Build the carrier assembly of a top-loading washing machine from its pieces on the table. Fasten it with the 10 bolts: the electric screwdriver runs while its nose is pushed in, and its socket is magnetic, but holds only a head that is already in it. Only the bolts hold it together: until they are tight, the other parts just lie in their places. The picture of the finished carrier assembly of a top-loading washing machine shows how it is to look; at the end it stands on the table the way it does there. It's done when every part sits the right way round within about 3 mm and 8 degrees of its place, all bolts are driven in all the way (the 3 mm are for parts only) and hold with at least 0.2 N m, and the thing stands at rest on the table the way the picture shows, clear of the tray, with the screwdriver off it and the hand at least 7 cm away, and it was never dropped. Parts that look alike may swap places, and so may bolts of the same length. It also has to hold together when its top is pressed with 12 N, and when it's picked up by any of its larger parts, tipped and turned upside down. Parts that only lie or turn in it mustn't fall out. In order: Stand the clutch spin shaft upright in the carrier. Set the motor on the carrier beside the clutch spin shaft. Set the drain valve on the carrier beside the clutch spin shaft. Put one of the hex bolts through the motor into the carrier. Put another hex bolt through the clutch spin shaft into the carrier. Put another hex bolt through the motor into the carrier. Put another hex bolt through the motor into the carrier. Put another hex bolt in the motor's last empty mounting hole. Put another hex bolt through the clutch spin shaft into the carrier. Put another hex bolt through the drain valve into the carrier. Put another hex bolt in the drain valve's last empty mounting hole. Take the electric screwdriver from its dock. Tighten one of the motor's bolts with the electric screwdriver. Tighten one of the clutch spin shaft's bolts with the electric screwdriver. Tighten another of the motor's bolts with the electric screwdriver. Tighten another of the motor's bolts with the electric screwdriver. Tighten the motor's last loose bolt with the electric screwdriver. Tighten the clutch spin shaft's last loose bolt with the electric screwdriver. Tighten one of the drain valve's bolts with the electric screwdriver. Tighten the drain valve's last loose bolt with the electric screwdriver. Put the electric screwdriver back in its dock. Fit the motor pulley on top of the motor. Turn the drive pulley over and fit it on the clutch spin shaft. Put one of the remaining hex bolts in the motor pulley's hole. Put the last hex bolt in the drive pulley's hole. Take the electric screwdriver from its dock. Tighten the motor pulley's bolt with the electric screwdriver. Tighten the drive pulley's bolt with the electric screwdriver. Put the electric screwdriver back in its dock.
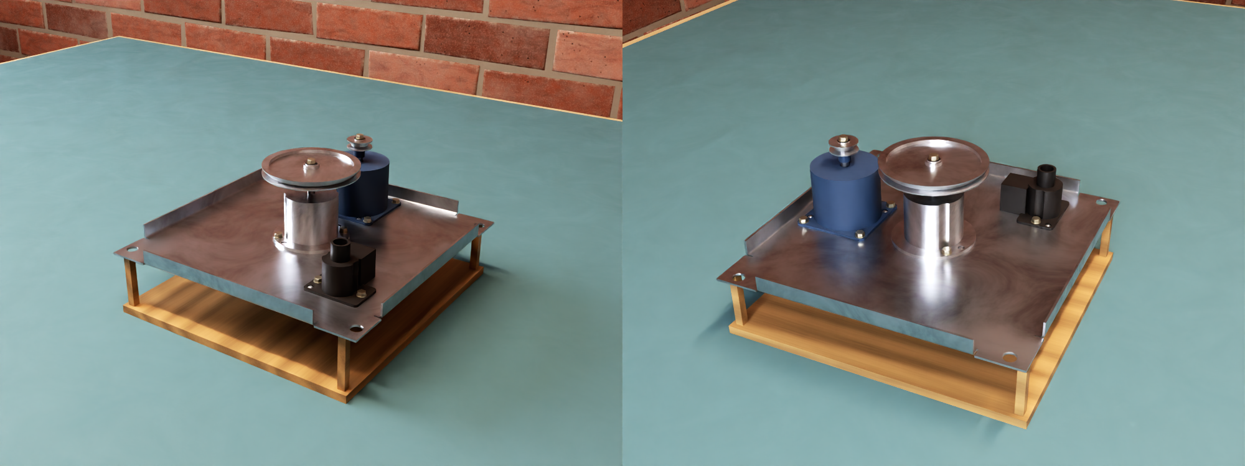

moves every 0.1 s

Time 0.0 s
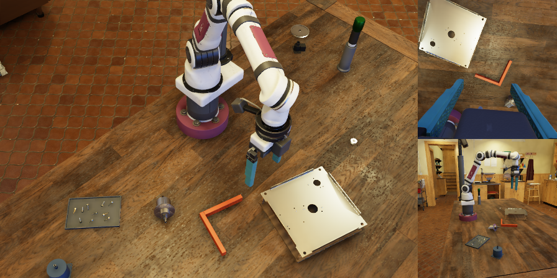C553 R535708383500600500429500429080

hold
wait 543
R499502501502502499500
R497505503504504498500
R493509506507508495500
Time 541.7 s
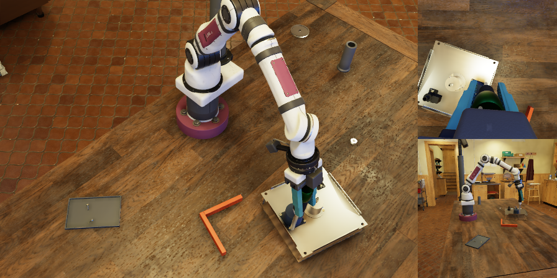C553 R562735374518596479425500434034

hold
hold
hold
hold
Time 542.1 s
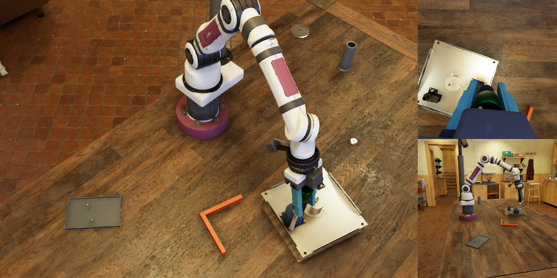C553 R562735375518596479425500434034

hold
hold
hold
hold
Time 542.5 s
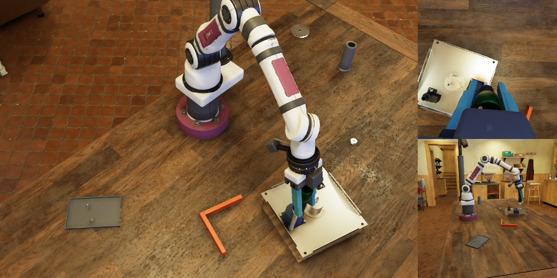C553 R562735375517596479425499434034

hold
hold
hold
hold
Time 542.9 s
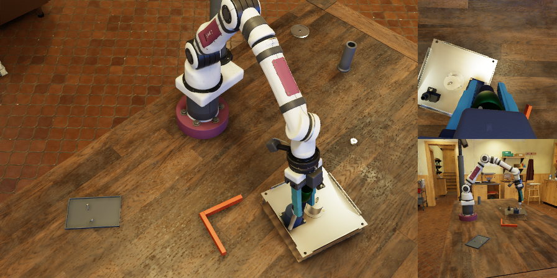C553 R562735375517596480425499434034

hold
hold
hold
hold
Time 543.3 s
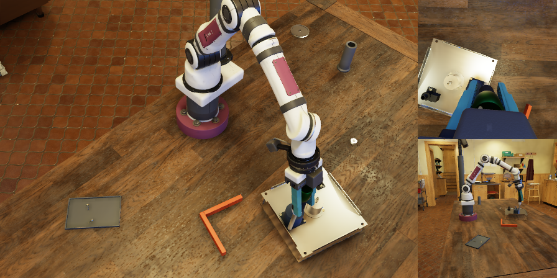C553 R562735375516597481425500434034

hold
hold
hold
hold
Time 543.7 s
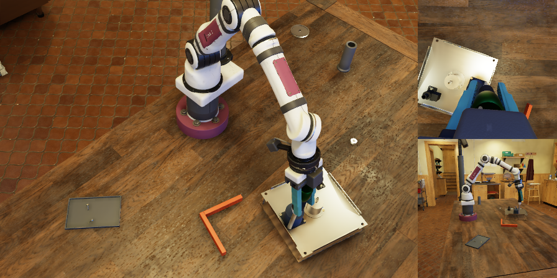C553 R562735375517597481425501434033

hold
hold
hold
hold
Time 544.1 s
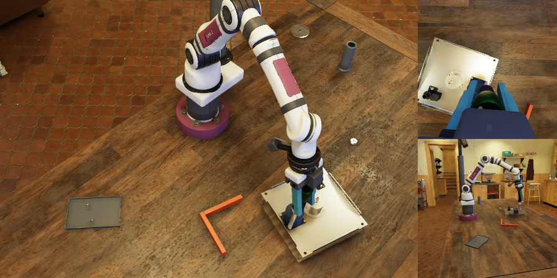C553 R563735375517597481425501434034

hold
hold
hold
hold
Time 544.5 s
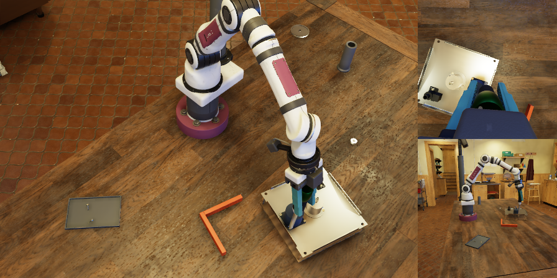C553 R563735375518597481425501434034

hold
hold
hold
hold
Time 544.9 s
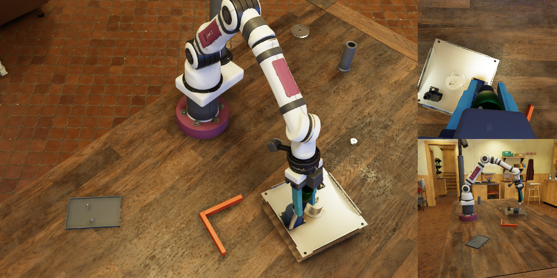C553 R563735375519596481425501434034

hold
hold
hold
hold
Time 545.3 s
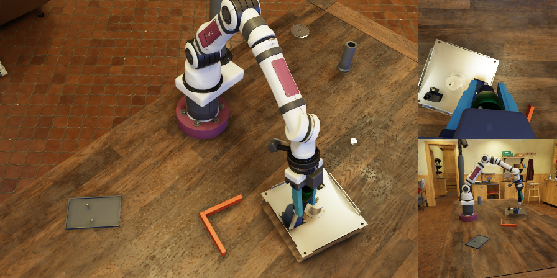C553 R563735375519596480425501434034

hold
hold
hold
hold
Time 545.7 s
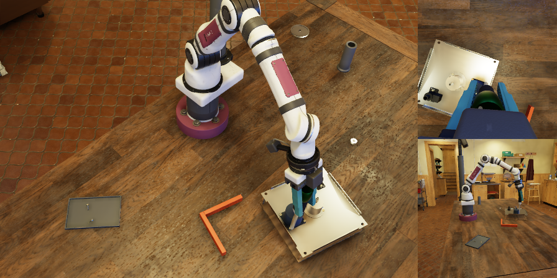C553 R563735375519596480425501434034

hold
hold
hold
hold
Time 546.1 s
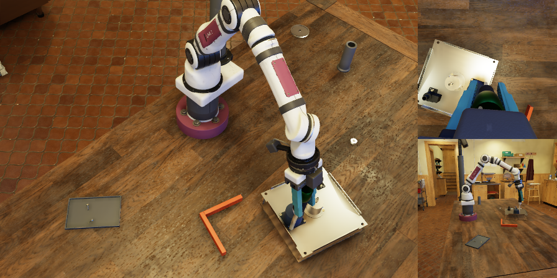C553 R562735375518596480425500434034

hold
hold
hold
hold
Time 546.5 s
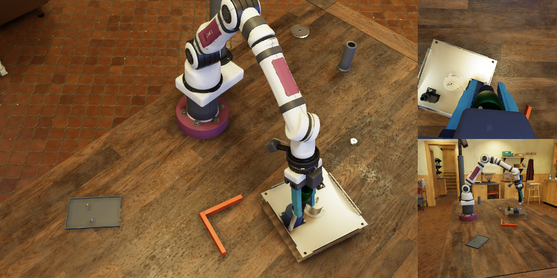C553 R562735375516596479425499434034

hold
hold
hold
hold
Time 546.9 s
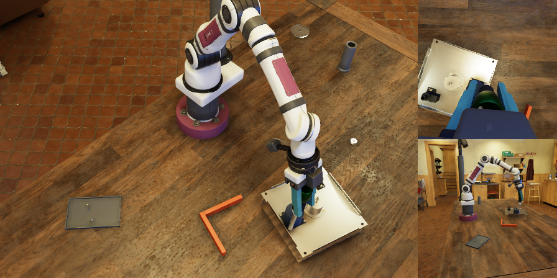C553 R562735375517597480425499434034

hold
hold
hold
hold
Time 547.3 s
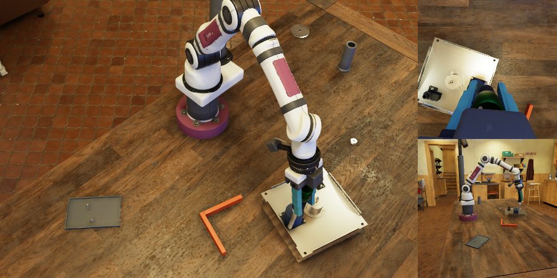C553 R563735375518597481425501434034

hold
hold
hold
hold
